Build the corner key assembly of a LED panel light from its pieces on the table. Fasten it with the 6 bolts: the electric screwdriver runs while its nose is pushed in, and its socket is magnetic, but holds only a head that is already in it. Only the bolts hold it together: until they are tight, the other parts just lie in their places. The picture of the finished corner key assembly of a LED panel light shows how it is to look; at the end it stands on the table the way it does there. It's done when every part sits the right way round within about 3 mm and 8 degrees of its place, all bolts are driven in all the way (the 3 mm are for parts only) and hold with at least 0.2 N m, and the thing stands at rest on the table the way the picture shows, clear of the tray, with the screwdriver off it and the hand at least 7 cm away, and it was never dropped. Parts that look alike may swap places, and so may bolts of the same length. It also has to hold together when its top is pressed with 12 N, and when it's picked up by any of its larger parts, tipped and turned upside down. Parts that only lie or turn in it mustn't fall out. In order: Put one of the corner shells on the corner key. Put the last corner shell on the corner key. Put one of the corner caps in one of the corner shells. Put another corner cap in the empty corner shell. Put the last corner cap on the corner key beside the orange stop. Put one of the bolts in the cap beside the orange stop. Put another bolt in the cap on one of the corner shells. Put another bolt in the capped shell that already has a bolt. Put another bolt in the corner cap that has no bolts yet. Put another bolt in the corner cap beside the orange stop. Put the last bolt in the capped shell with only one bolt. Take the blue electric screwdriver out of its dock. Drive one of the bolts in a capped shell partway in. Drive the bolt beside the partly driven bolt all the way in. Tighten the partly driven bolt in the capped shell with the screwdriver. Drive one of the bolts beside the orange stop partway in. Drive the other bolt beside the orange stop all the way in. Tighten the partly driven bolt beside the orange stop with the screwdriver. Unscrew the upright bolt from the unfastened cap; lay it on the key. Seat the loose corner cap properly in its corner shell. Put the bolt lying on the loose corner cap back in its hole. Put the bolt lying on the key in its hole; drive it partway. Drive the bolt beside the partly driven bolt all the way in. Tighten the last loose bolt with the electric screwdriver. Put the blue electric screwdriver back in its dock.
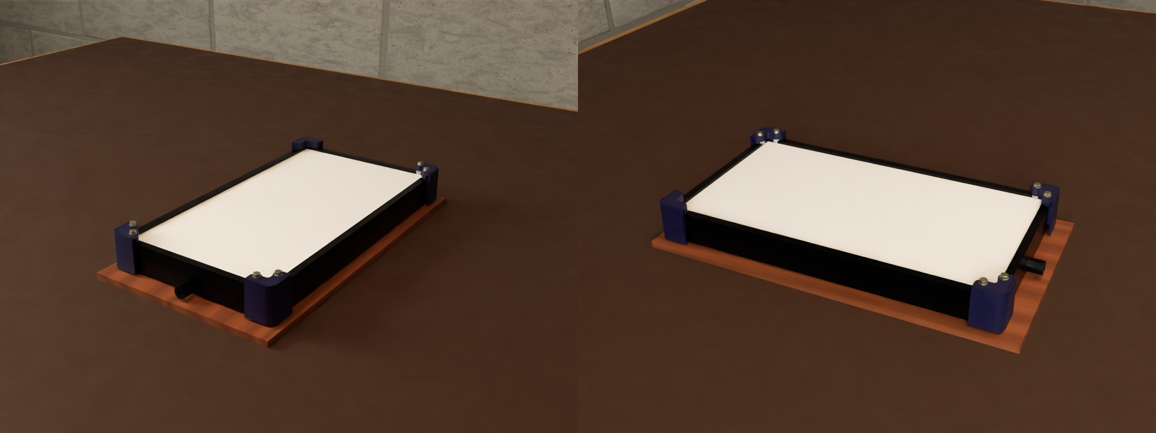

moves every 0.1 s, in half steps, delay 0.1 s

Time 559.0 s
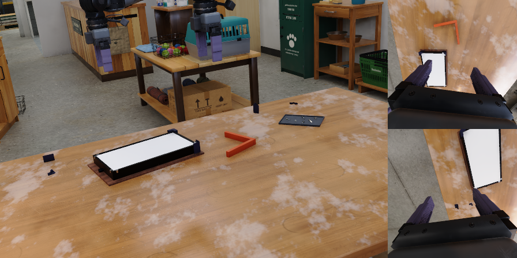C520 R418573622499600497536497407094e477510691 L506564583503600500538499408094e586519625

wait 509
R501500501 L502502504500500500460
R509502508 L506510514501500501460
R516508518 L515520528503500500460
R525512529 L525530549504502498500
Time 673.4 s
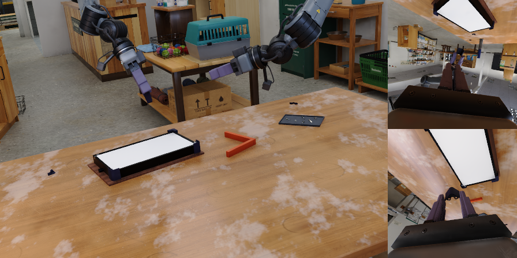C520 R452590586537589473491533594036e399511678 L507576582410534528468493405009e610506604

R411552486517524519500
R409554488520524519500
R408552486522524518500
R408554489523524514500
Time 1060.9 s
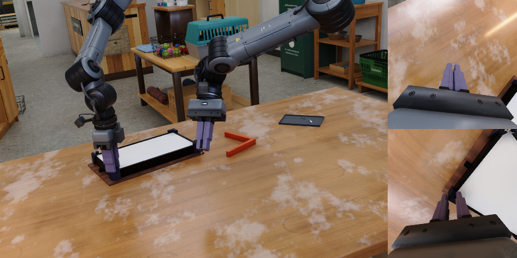C520 R429633548502600503524497597021e428530617 L495611524479580444407501536006e577528523

hold
hold
hold
hold
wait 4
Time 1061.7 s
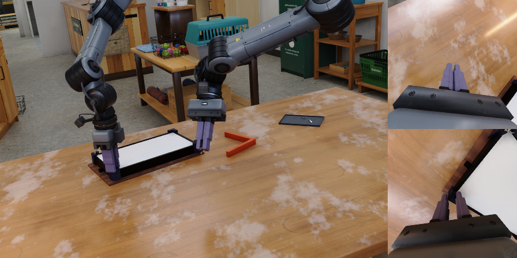C520 R429633548502600502524497597021e428530617 L495611524479580444407501536006e577528523

hold
hold
hold
hold
hold
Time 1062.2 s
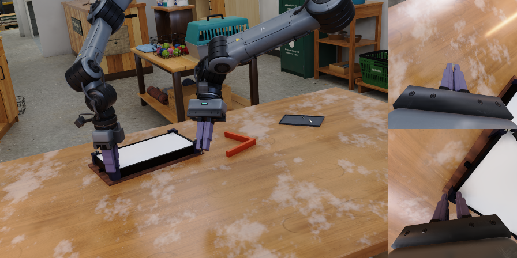C520 R429633548502600502524497597021e428530617 L495611524479580444407501536006e577528523

hold
hold
hold
hold
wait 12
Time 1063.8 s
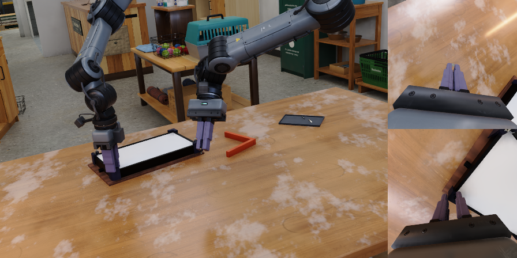C520 R429633548502600502524497597021e428530617 L495611524479580444407501536006e577528523

hold
hold
hold
hold
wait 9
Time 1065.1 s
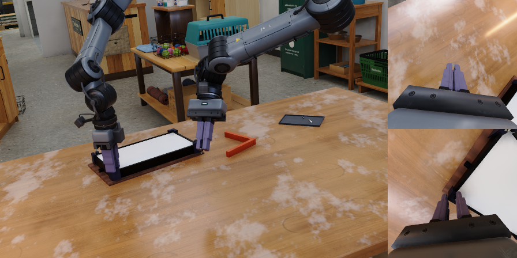C520 R429633548502600502524497597021e428530617 L495611524479580444407501536006e577528523

hold
hold
hold
hold
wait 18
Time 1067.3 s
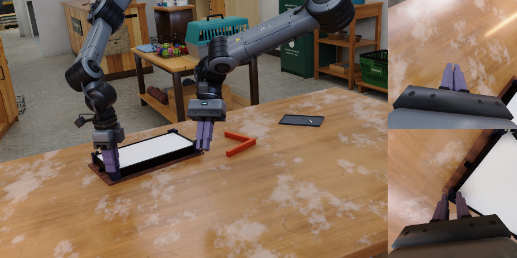C520 R429633548502600502524497597021e428530617 L495611524479580444407501536006e577528523

hold
hold
hold
hold
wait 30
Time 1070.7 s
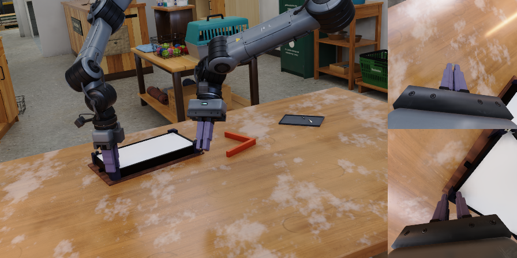C520 R429633548502600503524497597021e428530617 L495611524479580444407501536006e577528523

hold
hold
hold
hold
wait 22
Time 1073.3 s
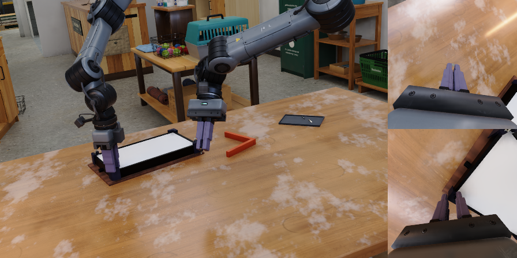C520 R429633548502600503524497597021e428530617 L495611524479580444407501536006e577528523

hold
hold
hold
hold
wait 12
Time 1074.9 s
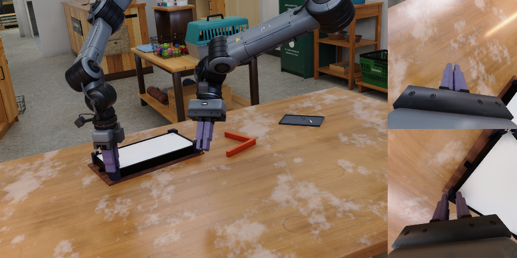C520 R429633548502600503524497597021e428530617 L495611524479580444407501536006e577528523

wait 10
R500500503500500500507
hold
hold
hold
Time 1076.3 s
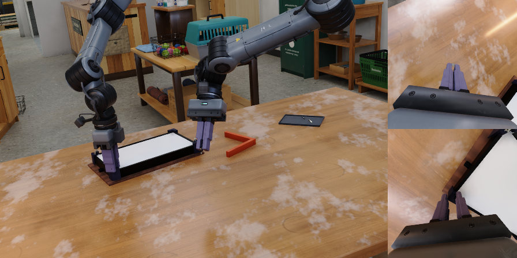C520 R429633548502600502524497597021e428531617 L495611524479580444407501536006e577528523

hold
hold
R500496497 L496502502500502500500
R501484496 L480508506501508499500
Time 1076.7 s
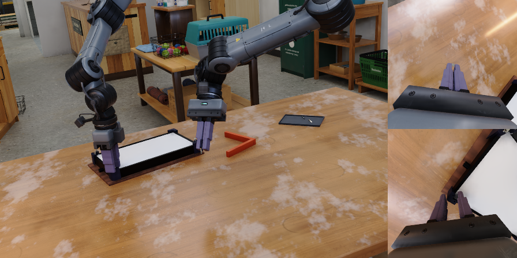C520 R429633549502600503524497597028e428530617 L495612525479580444407501537006e577528522

R499470501 L462512514504514496500
R488456513497494500500 L442516522506522494500
R477456530497488500500 L427520530506528494500
R464470549499480501500 L417520534507534496500
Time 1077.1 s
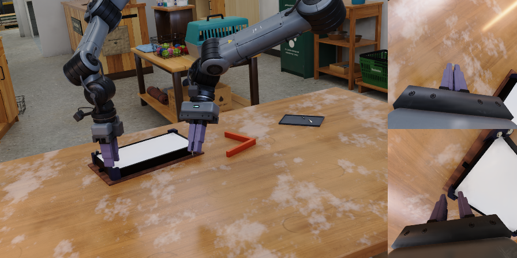C520 R427626551502600501521498598028e421529623 L485615528474582449413503549006e566528523

R457484562499472501500 L414518537507536496500
R459488572499470501500 L416514539506536497500
R462488577499472501500 L415508540503536500500
R468488580500472500500 L413504539501536501500
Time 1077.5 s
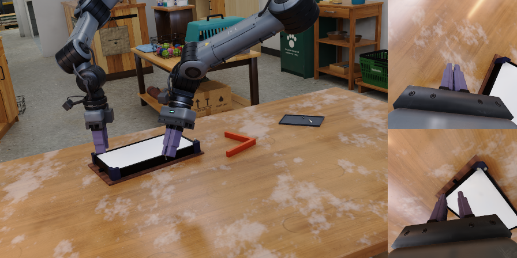C520 R419621565500600500501500600028e410527639 L467618536465585461429503570006e551526525

R473486583500470500500 L412502540500536503500
R476484583500470500500 L412500543499536504500
R481482584500470500500 L416500547496536504500
R485480585500470500500 L422496544493536507500
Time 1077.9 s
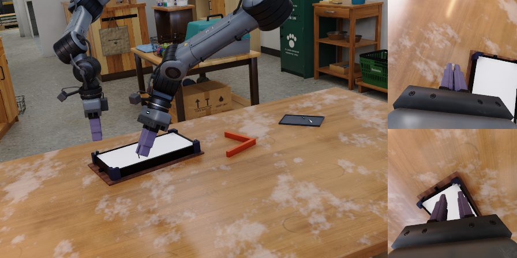C520 R413618583500600500478500598028e403522657 L447619546454584472451502587006e537523530

R488480588501470501500 L431504537495532509500
R495482586503470500500 L452526524497522506500
R500482581503470500500e484460565 L473540513497512503500
R503482581503472500500 L490538504
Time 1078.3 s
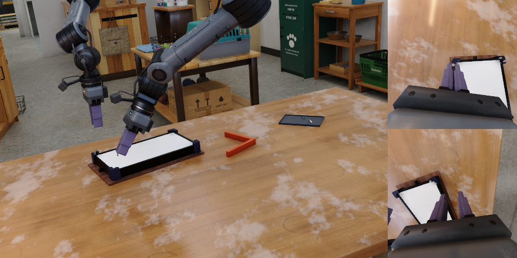C520 R411614602499600501456499590028e399514674 L434622552445581479470504595006e528524536

R506480578504472498500 L497526500
R507484568503474497500 L500516500
R507488554501480499500 L501512499
R505490538501486499500
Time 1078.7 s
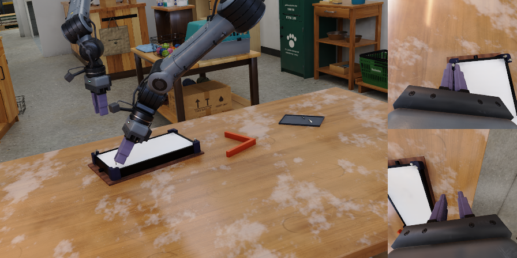C520 R413610619499600503439497579028e398506686 L434628553445581479471505595006e527526539

R502492521501492499500 L500502497
R500496508
hold
hold
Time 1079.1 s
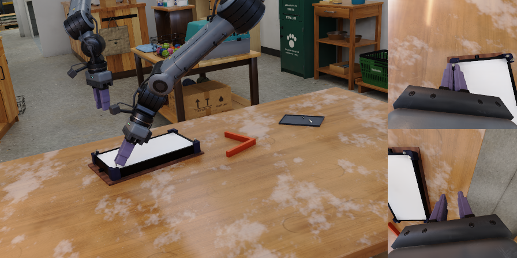C520 R413608623499600503435497576028e398505688 L434628552445581479470505595006e527526539

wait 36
L500502500
L499504501
hold
L497502500
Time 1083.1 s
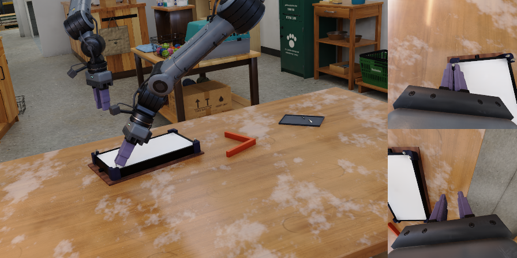C520 R413608623499600503435497576028e398505688 L433629553445581479470505595006e527527539

L499502499
L500502500
L500504500
hold
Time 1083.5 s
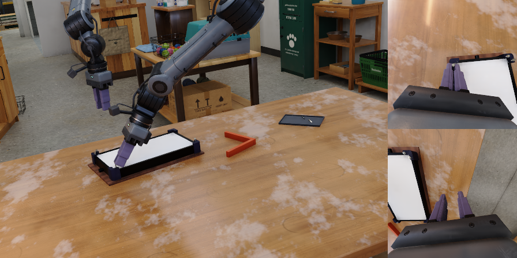C520 R413608623499600503435497576028e398505688 L433629553445581479470505595006e527527540

L501502501
L501504501
hold
L500500500
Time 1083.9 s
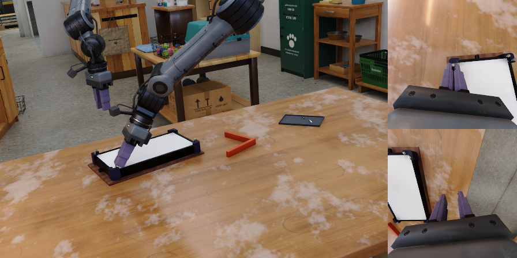C520 R413608623499600503435497576028e398505688 L433630553444580479470505595006e527527540

hold
hold
hold
hold
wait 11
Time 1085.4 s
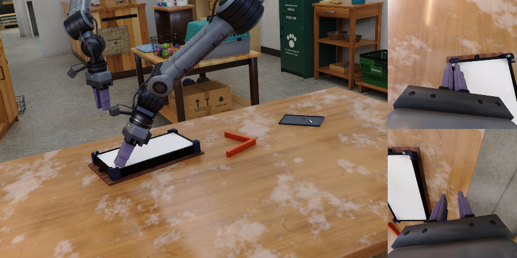C520 R413608623499600503435497576028e398505688 L433630553445581479470505595006e527527540

hold
hold
hold
hold
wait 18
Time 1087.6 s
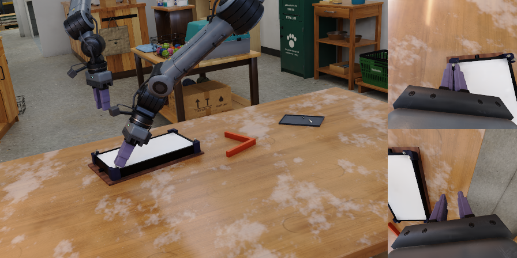C520 R413608623499600503435497576028e398505688 L433630553445581479470505595006e527527540

L501502501
L503504500
hold
L504506501
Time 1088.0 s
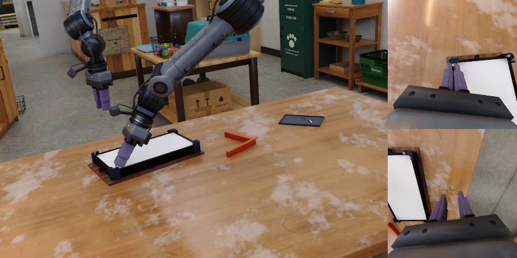C520 R413608623499600503435497576028e398505688 L433630553444580479470505595006e527527540

hold
L504504501
hold
hold
L499502501
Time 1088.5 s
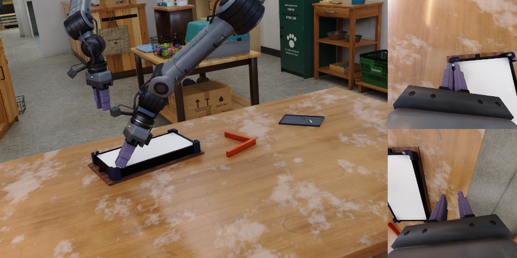C520 R413608623499600503435497576028e398505688 L434630553445580479470505595006e527527540

hold
L500502500
L500504500
hold
